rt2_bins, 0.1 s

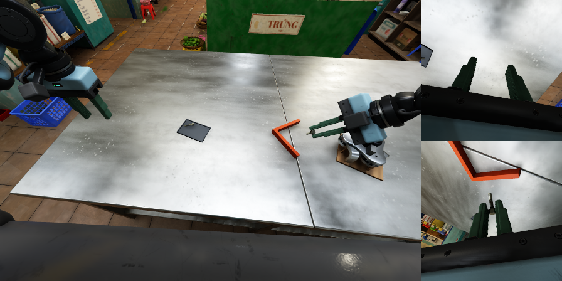R 494 -293 124, 26 50 -82, -85 -29 -45, 13. L 489 333 171, 1 0 -100, -1 100 0, 49. Base. Camera 211 3 459, 57 3 -82, 5 -100 0

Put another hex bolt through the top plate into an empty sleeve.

0 126 119 128 131 135 116 255 128 128 128 128 128 128 140 128 128 128
